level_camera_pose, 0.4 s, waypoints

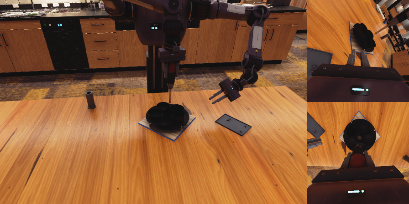R 75 402 828, 0 100 1, -98 0 -19, 37. L 293 554 846, -85 47 -24, -51 -61 61, 16. Base. Camera 1420, -1 55 83, 100 1 0
R519600457500600501402500481037 L573639461415547476449439561016 B500500500

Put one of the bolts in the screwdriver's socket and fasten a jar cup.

R503604454500600501402500481027 L579640458424561478437423508016
